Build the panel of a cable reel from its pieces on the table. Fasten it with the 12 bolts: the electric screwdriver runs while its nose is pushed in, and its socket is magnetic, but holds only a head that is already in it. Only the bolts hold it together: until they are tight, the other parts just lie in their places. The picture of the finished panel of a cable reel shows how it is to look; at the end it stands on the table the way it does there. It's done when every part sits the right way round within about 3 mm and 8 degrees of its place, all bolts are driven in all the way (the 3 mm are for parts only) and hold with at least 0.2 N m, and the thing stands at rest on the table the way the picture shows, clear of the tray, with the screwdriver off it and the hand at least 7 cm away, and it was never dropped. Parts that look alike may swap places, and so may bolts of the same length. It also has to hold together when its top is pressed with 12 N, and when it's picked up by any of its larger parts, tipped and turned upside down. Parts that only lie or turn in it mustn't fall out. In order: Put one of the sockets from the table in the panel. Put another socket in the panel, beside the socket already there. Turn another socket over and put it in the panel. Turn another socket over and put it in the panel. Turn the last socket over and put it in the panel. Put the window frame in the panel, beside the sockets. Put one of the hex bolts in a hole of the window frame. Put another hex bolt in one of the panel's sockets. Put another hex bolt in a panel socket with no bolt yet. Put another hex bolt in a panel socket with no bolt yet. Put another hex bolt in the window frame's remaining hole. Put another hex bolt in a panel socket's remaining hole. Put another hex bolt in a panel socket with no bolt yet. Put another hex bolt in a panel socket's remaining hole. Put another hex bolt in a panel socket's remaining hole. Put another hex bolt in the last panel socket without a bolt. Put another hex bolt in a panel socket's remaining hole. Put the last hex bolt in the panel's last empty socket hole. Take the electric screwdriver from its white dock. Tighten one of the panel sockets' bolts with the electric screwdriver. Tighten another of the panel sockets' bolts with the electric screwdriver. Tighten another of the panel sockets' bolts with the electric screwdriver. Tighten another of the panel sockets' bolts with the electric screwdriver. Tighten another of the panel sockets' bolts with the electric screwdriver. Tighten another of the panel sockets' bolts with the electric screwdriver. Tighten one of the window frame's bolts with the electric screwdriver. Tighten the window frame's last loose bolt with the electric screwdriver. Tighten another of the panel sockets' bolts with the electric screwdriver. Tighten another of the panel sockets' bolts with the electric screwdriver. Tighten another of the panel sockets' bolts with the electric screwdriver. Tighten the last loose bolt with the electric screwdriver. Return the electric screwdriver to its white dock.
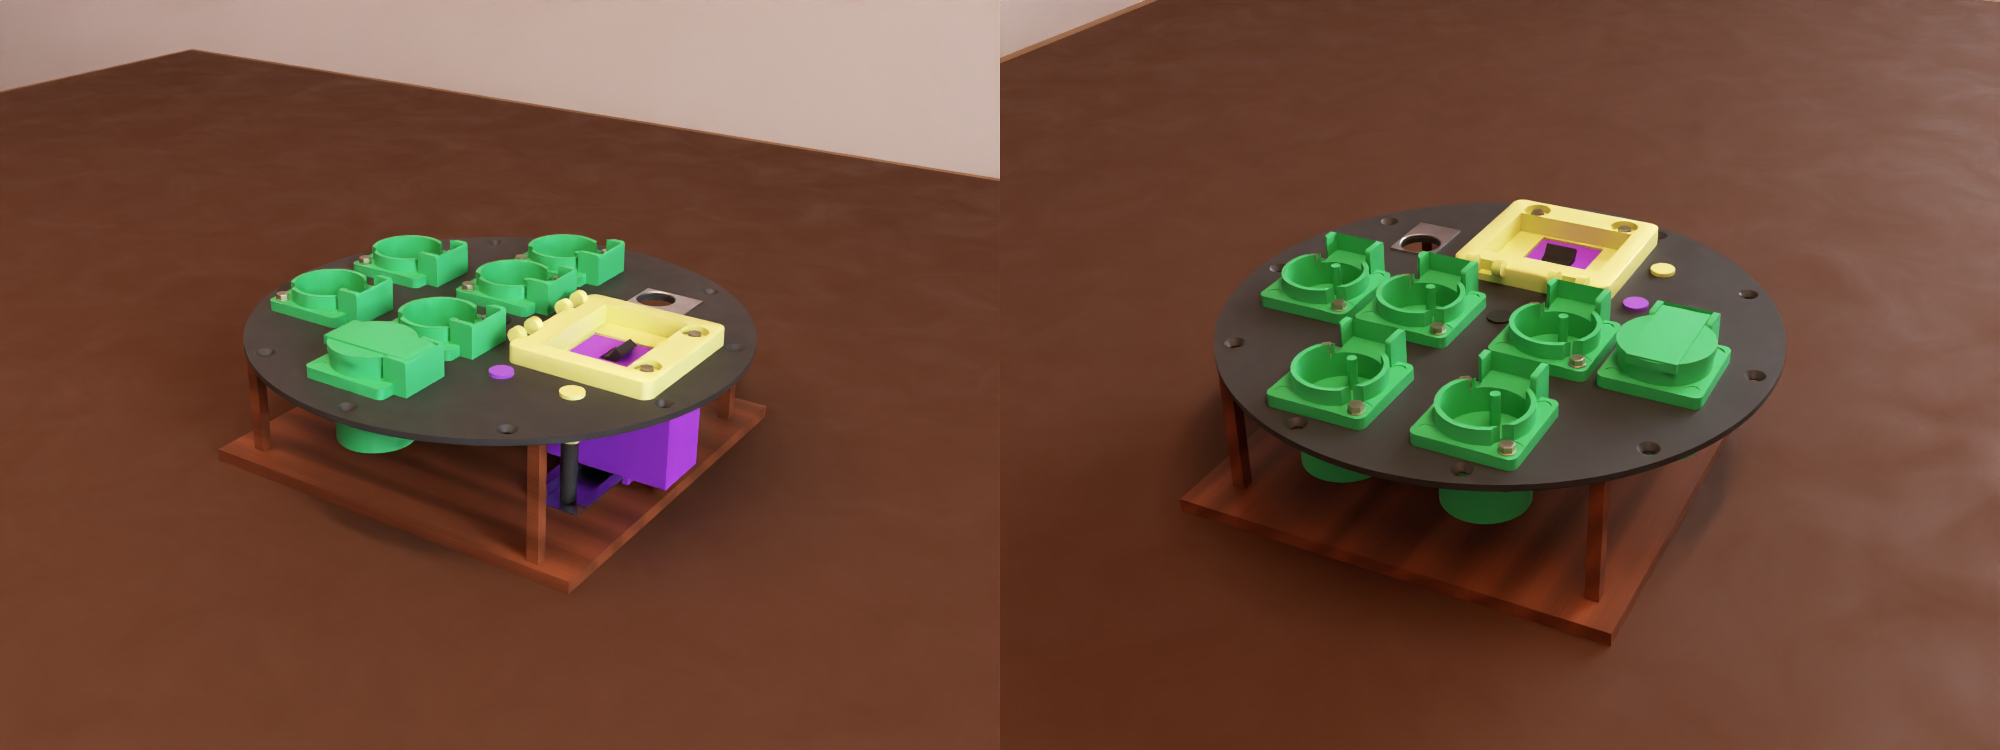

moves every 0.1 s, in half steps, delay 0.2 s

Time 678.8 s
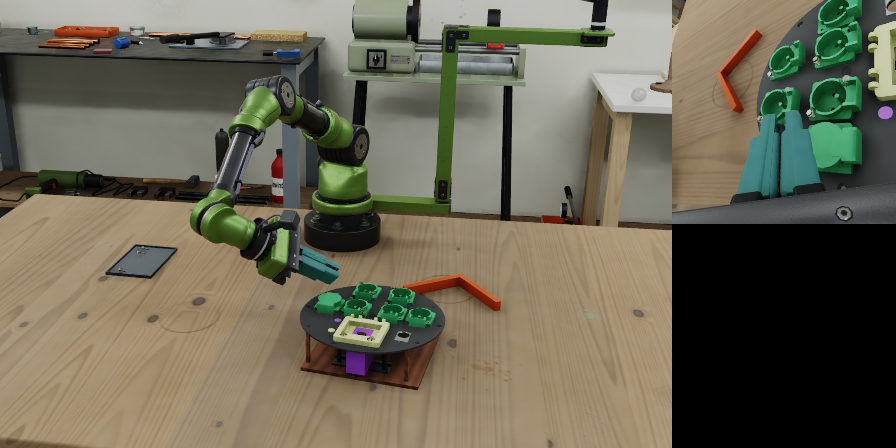C521 R500647573583550524502541409006e469585627

R573494460466482475500
R577500457473486481500
R569510461481492486500
R553520471488496492500
R533526481
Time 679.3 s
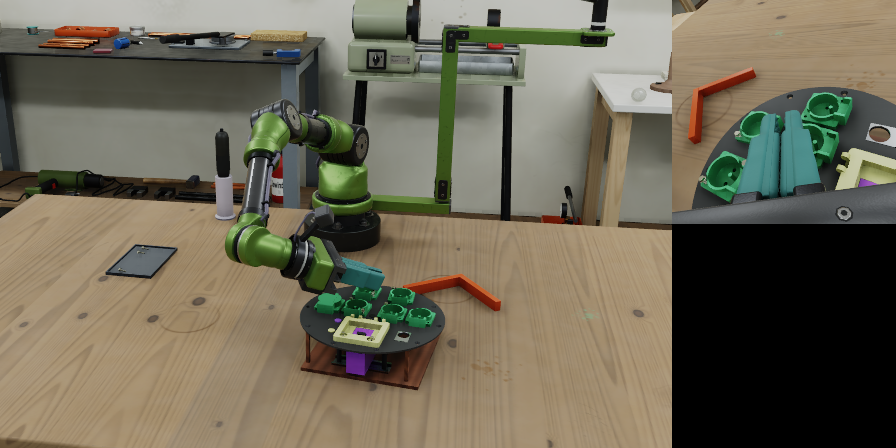C521 R519645563589537527526507404006e473596620

R516526490498500499500
R506522495
R501516498
hold
hold
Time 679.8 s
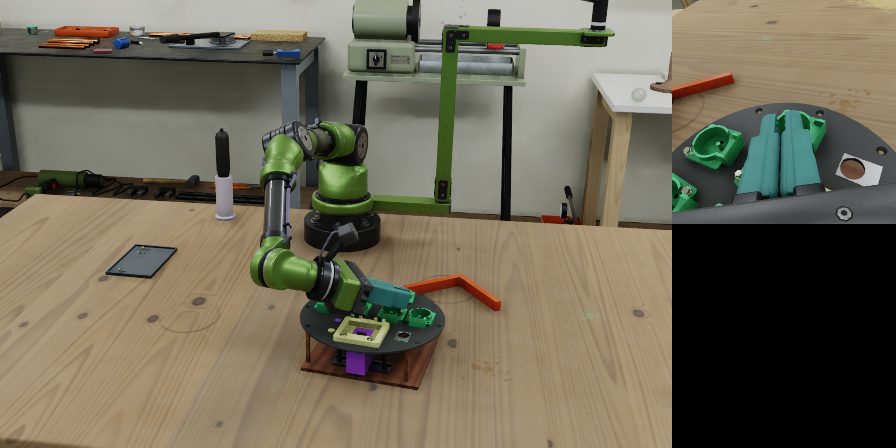C521 R528651558590535527528500404006e478604615

hold
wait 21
R500502500
R500504500
R500504500
hold
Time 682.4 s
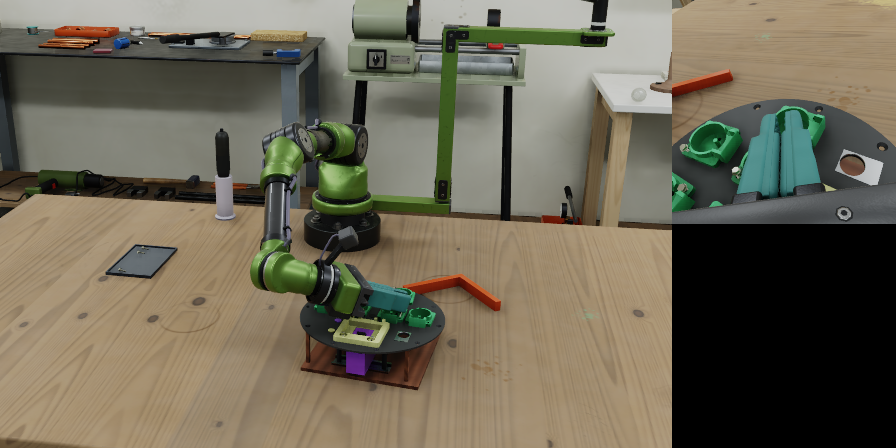C521 R527652558590535526528500404006e478604615

R501502498
R499502497
hold
R500502500
R498502499
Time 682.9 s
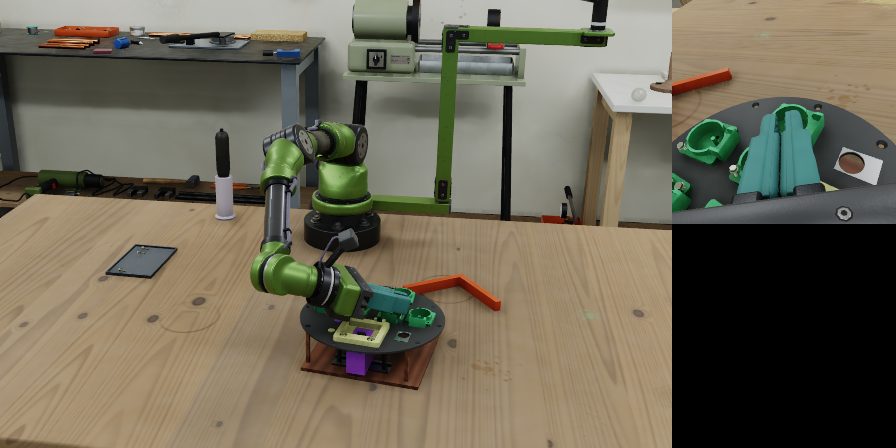C521 R527653558590535527528500404006e478605615

hold
R501500498
R502500501
hold
R499500502
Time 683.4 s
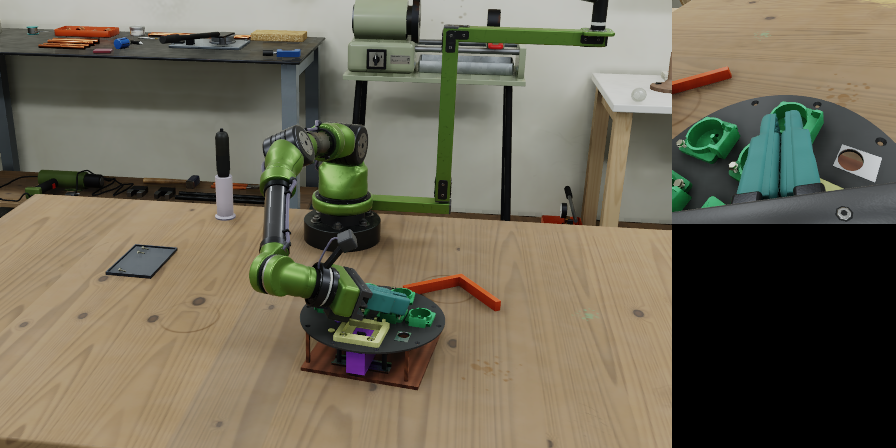C521 R527653557590535526528500404006e478605615

hold
R500500500
hold
hold
hold
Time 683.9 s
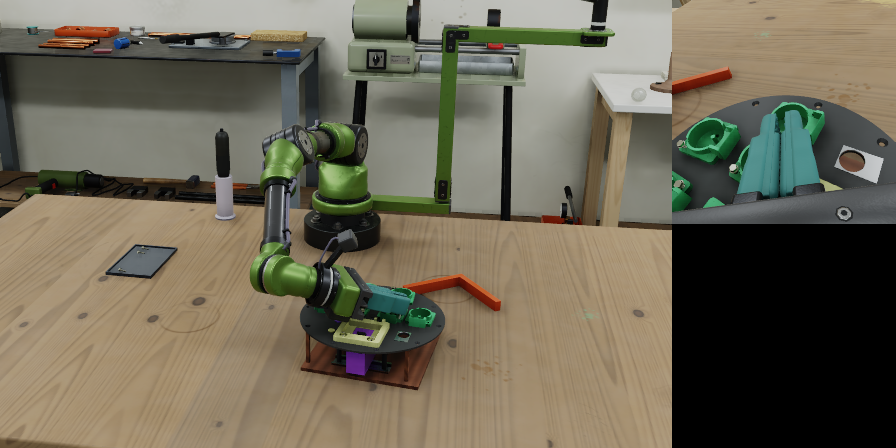C521 R527653558590535526528500404005e478605615

hold
hold
hold
hold
hold
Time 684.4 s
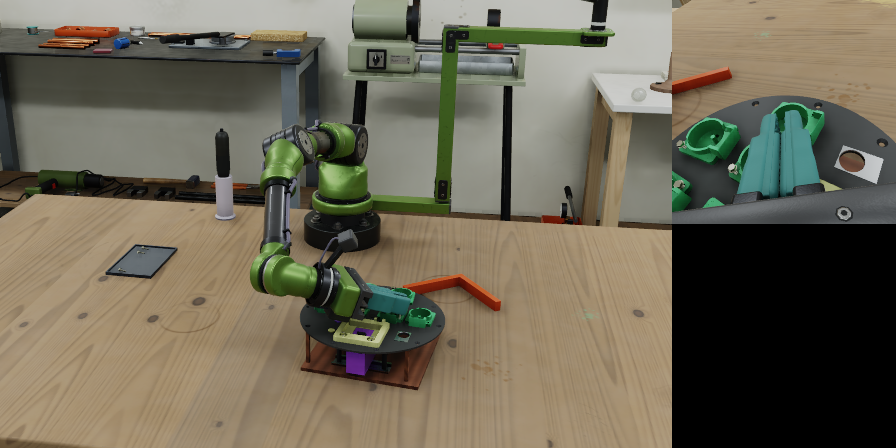C521 R527653558590535526528500404005e478605615

hold
hold
hold
hold
hold
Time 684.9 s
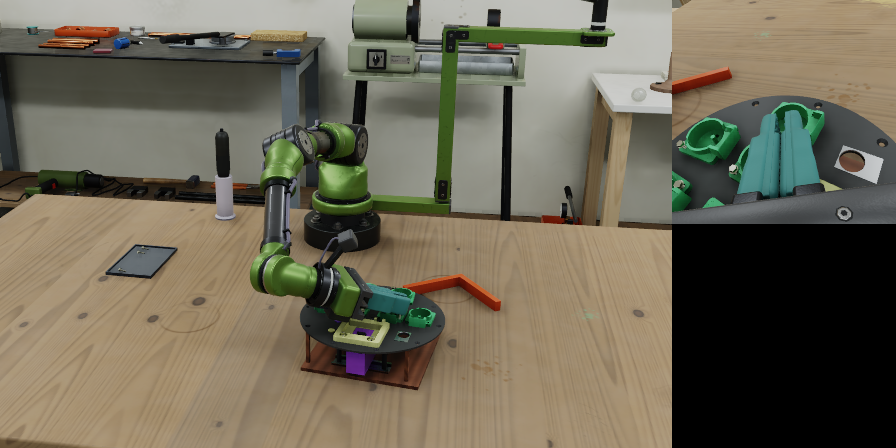C521 R527653558590535526528500404005e478605615

hold
hold
hold
hold
hold
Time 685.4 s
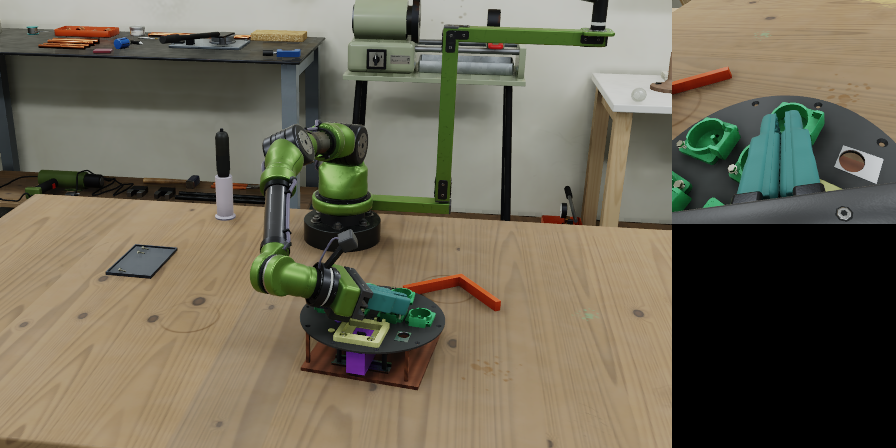C521 R527653558590535526528500404005e478605615

hold
hold
hold
hold
hold
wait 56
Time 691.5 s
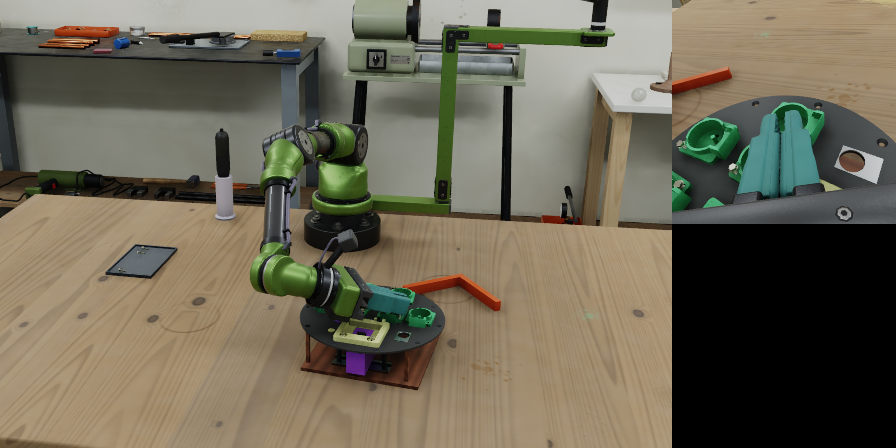C521 R527653558590535526528500404005e478605615

R500500500500500500514
R500500500500500500505
hold
hold
hold
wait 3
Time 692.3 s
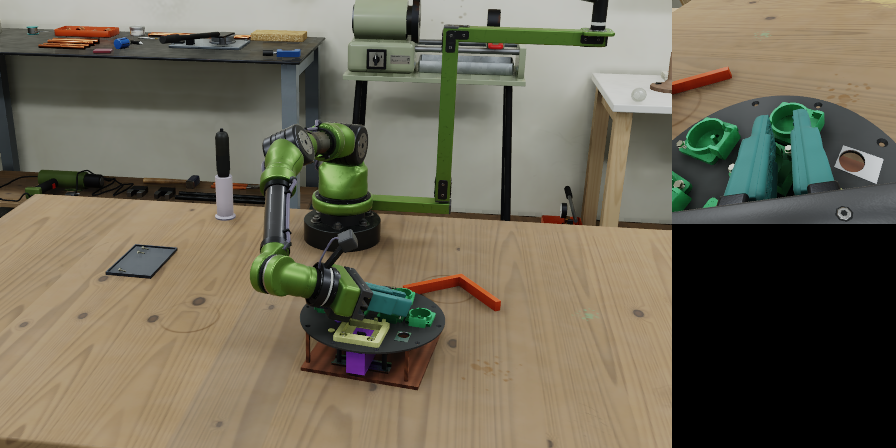C521 R527653558590535526528500404010e478605615

hold
hold
hold
hold
hold
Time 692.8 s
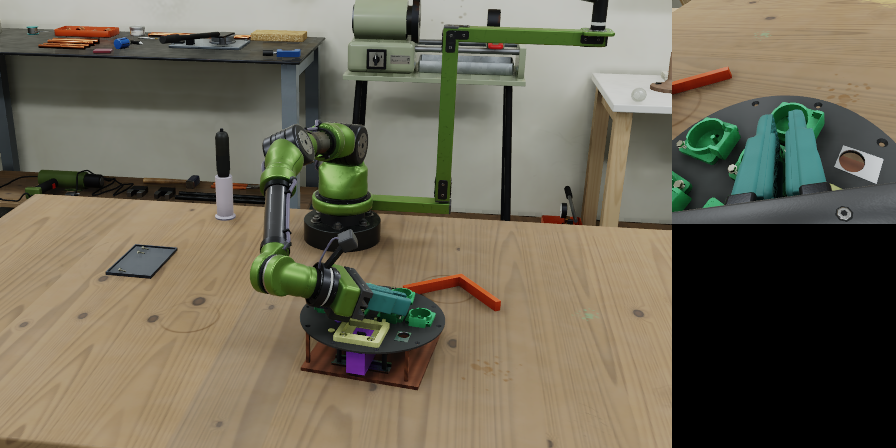C521 R527653558590535526528500404010e478605615

hold
hold
hold
hold
hold
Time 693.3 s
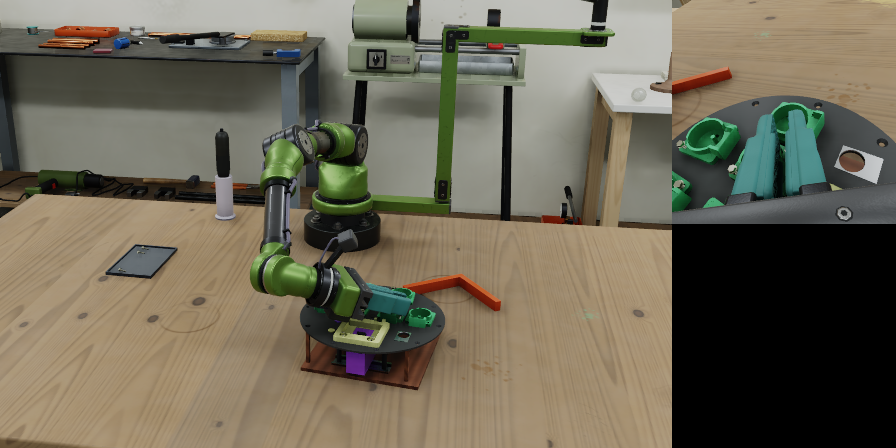C521 R527653558590535526528500404010e478605615

hold
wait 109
R500496500
R496482501
R485468508498500499500
R461466523493498502500e467460525
